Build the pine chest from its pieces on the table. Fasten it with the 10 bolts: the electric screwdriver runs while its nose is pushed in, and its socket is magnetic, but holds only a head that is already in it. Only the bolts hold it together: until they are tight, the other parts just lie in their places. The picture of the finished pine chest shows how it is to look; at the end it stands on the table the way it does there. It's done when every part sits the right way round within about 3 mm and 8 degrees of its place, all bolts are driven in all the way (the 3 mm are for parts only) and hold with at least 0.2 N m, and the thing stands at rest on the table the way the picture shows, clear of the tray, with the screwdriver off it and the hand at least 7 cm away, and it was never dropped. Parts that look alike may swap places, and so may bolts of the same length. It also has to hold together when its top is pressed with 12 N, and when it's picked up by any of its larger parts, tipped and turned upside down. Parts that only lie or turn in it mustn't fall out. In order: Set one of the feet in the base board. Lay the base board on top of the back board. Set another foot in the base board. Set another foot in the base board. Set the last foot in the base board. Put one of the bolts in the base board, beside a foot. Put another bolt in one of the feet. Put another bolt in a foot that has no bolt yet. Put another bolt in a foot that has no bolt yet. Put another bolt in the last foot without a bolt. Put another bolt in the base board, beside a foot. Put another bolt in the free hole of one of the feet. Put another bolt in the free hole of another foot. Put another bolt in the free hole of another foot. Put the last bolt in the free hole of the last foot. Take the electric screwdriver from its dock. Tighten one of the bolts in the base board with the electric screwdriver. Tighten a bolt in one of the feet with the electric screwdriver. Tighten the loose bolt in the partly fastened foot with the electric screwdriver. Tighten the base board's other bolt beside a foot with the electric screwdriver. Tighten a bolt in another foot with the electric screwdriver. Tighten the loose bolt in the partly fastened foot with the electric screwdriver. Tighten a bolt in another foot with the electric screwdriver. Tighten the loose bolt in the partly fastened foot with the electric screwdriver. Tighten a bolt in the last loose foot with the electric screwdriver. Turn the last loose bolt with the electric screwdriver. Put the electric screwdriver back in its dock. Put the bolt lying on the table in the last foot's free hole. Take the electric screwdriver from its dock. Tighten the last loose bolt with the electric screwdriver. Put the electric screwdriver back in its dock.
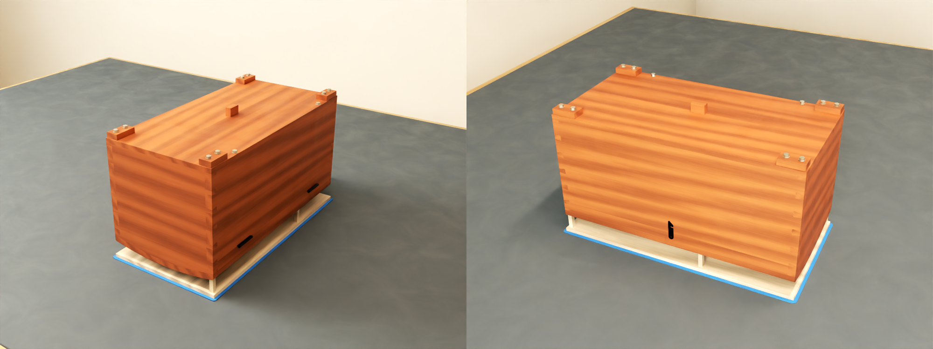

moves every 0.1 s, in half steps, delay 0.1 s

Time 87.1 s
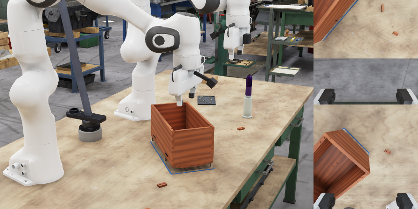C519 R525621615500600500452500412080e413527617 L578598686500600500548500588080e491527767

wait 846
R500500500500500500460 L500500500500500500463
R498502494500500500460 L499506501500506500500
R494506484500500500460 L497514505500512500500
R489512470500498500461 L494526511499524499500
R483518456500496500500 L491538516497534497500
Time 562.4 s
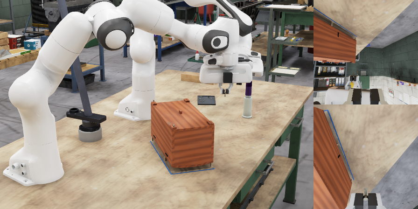C519 R565632667501600500598499518006e458553616 L588631719490564424599501488011e496527771

R464504411501418501500 L515492616540446499500
R464504411500418500500 L507496617537444505500
R465506413500416500500 L506500615534444508500
R468508422500416503500e467482454 L503504615531442510500
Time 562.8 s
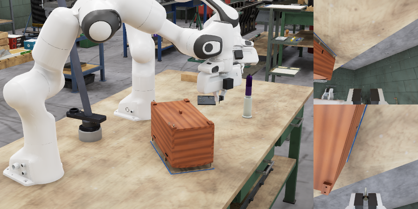C519 R557633649501600500569499572006e449545606 L591629744515582445596501528011e482526772

R470510430500416503500 L500508615528440513500
R477514441500418503500 L498510615523438514500e483502478
R480516451500422500500 L496514613522436515500
R484518461500432500500 L493518613519434518500
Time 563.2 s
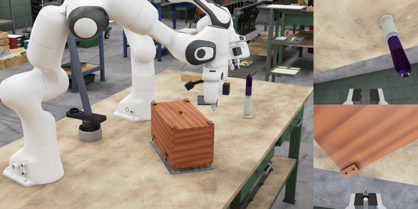C519 R552636635500600500514500599006e444543598 L591631768525592470574501567011e478526768

R489516472500444500500 L491524613516432518500
R494518481500456503500 L486530611512430519500
R497518487499466501500 L482534609509428519500
R498514494500480500500 L480538606505426517500
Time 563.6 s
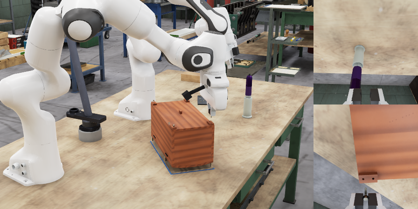C519 R549640629500600500474500597006e444544594 L589636791522597491533501595011e484526767

R500510500500490500500 L477544603503422516500
R500508500 L476550599501420516500
R500506500 L473556593498418515500
L471566590496418514500
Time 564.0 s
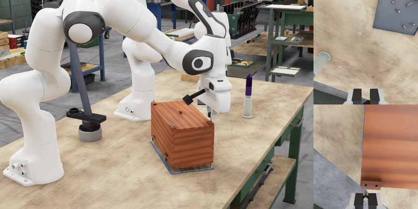C519 R549642629500600500467500595006e445545593 L585645813512599502476501597011e494527774

L468572585497416511500
L467578577495414507500
L468580569494414505500
L467586559494418502500
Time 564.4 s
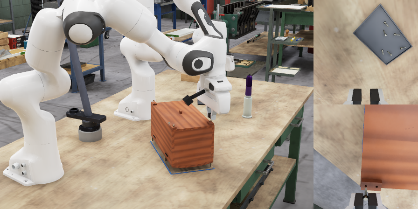C519 R549642629500600500467500595006e445545593 L578660830502600503423500564011e505530790

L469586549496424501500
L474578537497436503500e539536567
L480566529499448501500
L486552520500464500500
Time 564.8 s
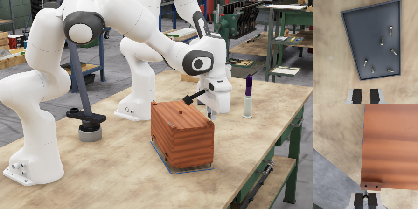C519 R549642629500600500468500595006e445545593 L573676840499600500401499516011e513537804

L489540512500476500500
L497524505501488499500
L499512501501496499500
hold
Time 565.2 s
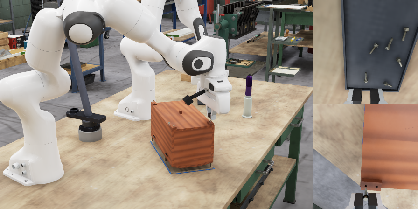C519 R549642629500600500468500595006e445545593 L571684842500600500400500500011e517540807

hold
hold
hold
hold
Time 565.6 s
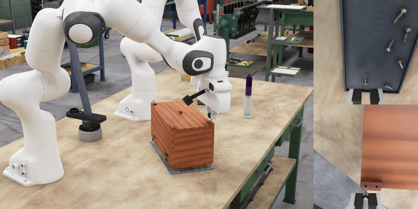C519 R549642629500600500468500595006e445545593 L571684842500600500400500501011e517540807

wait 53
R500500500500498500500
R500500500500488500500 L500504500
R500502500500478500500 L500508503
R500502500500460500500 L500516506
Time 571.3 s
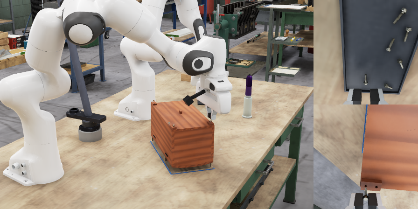C519 R549642629500600500459500591006e445545592 L571685842500600500400500501011e517541808

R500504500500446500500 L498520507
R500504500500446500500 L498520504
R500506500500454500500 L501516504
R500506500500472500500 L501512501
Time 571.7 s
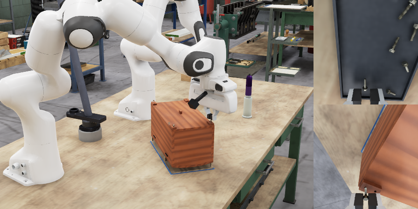C519 R549643629500600500428500570006e445547589 L571688843500600500400500501011e520544810

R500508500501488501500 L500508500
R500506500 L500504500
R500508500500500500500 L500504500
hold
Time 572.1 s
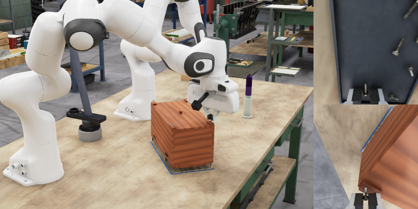C519 R549643629500600500425500566006e446548588 L571690844500600500400500501011e521544811

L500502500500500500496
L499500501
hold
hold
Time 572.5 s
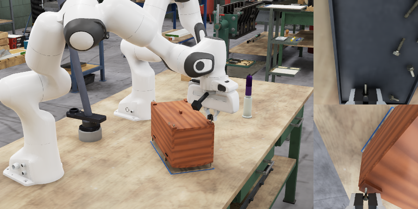C519 R549643629500600500425500566006e446548588 L571690844500600500400500501007e521544811

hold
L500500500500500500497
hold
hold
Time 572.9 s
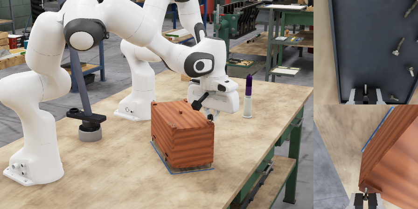C519 R549643629500600500425500566006e446548588 L571690844500600500400500501006e521544811

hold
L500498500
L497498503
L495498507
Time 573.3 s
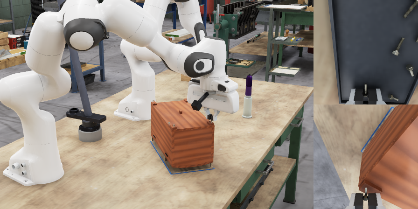C519 R549643629500600500425500566006e446548588 L571690844500600500400500501006e521544811

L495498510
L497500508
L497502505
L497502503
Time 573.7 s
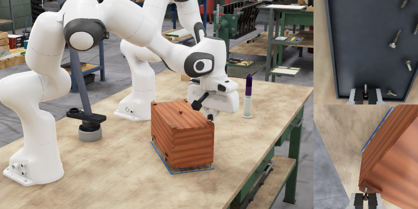C519 R549643629500600500425500566006e446548588 L570690845500600500400500501006e520544812

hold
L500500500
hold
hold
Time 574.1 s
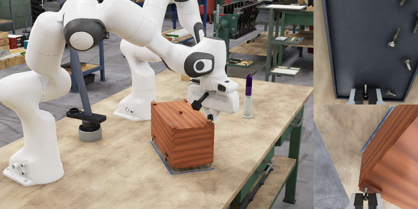C519 R549643629500600500425500566006e446548588 L569690846500600500400500501006e520544812

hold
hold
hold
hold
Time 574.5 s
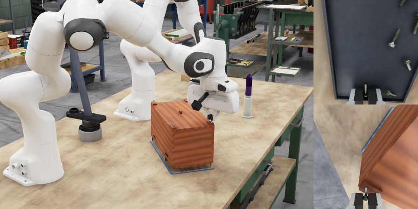C519 R549643629500600500425500566006e446548588 L570690846500600500400500501006e520544812

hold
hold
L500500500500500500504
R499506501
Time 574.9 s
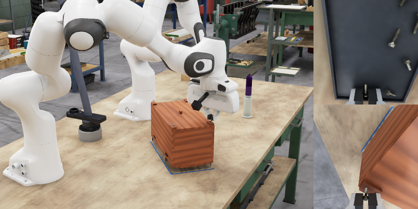C519 R549643629500600500425500566006e446548588 L570690846500600500400500501006e520544812

R499504501
R499500501
R499496501
R500492500
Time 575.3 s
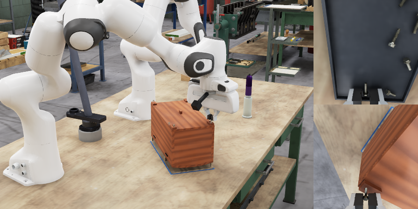C519 R549643629500600500425500566006e446548589 L570690846500600500400500501010e520544812

R500492500
R500494500
L500498500
R500500500500498500500 L500492500
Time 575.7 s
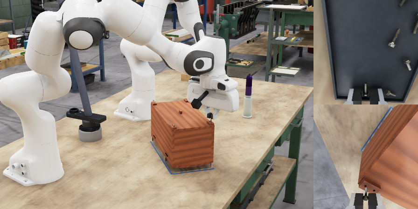C519 R549642629500600500425500566006e445547589 L569690846500600500400500501010e520544812

R500500500 L500486500500500500503
L500482500
L500482497
L502482496500500500497
